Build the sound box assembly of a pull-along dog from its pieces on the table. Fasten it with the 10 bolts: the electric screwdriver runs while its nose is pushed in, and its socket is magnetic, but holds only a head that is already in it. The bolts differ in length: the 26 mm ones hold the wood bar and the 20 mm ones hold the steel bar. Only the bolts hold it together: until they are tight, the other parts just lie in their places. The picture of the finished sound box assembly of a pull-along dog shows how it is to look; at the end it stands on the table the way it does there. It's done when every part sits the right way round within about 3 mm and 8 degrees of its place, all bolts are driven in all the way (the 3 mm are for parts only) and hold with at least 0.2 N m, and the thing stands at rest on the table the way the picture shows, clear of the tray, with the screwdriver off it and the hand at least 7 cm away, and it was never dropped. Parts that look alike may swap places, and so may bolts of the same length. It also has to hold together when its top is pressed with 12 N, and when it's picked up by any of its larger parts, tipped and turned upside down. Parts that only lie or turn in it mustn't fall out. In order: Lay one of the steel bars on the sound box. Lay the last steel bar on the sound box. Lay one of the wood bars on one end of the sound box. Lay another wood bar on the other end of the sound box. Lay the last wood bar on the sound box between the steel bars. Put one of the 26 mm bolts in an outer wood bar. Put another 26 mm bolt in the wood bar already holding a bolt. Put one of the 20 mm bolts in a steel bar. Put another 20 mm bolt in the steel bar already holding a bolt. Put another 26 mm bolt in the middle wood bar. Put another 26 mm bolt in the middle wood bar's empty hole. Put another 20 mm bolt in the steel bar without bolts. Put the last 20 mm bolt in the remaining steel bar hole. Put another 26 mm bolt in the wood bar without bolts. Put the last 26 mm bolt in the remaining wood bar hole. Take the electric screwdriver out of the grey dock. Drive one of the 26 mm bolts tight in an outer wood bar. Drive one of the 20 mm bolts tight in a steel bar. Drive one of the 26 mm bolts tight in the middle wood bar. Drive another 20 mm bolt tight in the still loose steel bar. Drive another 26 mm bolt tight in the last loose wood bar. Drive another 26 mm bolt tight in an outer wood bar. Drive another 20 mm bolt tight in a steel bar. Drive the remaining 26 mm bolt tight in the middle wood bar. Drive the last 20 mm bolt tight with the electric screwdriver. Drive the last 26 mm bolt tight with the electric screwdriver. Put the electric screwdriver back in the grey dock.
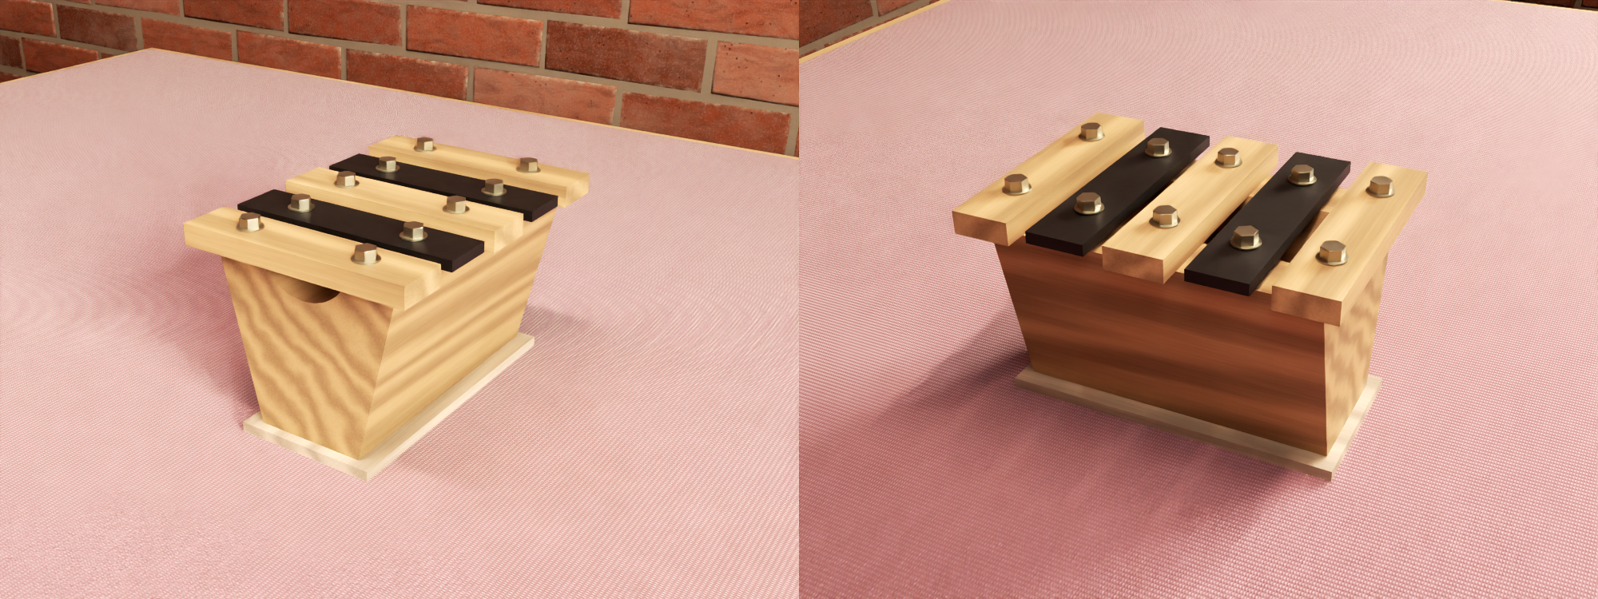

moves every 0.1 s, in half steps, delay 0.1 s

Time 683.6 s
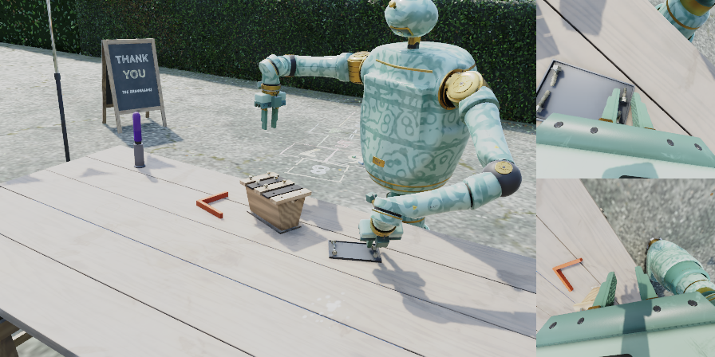C521 R498618662501600499577500564034e517569733 L581669548509577563599488500021e646601521

L502506501
hold
hold
L500500500500500500479
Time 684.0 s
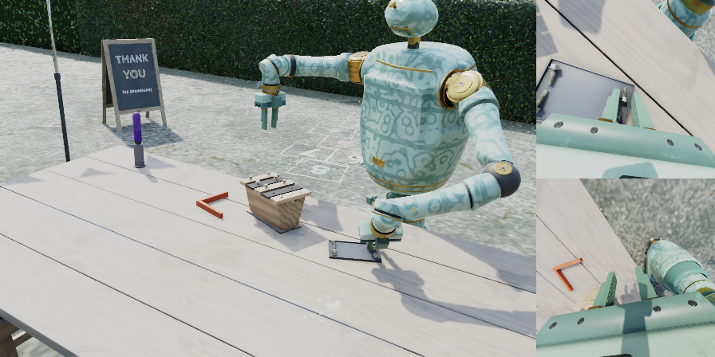C521 R498618662501600499577500564034e517569733 L581670549509577563599488500021e646602521

hold
hold
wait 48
L500496500
L498490499
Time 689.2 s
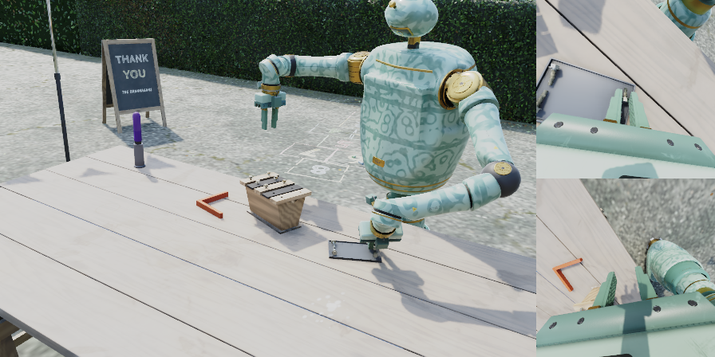C521 R498618662501600499577500564034e517569733 L581670549509577563599488500013e646602521

L495478501497502501500
L491464504494504503500
L484446507487504506500
L473432510482506510500
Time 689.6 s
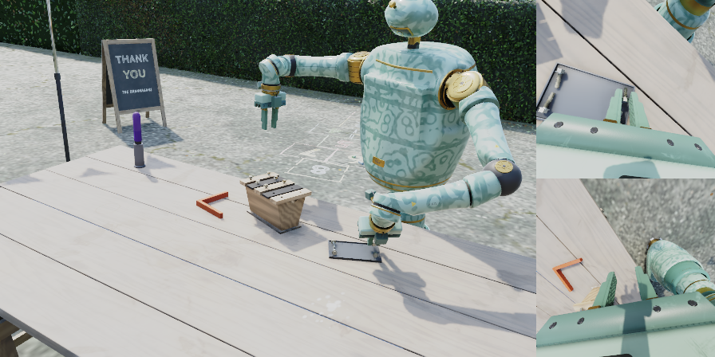C521 R498618662501600499577500564034e517569733 L579665549509580560599490499013e646598519

L462424513473508514500
L453420517468510516500e476480490
L448420518464512518500
L446422517464512518500
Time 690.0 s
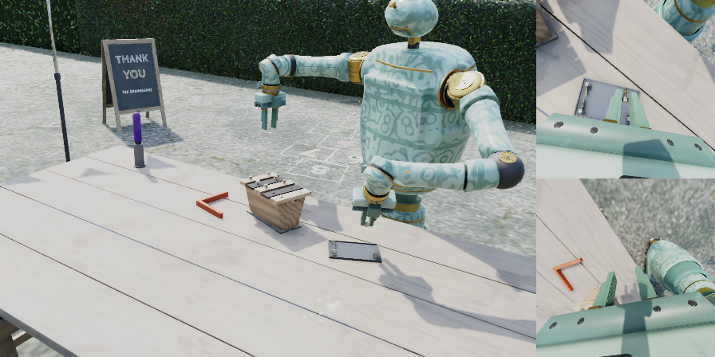C521 R498618662501600499577500564034e517569733 L572650551504589545600498495013e644594517

L441432518462514517500
L434444522463514515500
L428460525463514515500
L424472527463512515500
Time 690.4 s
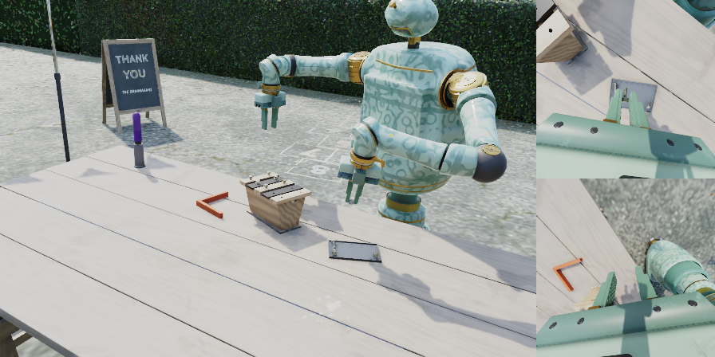C521 R498618662501600499577500564034e517569733 L557635555495599516598508483013e626589518

L421484532462512513500
L416494537461512512500
L412498539461514512500e398502559
L410496540461514512500
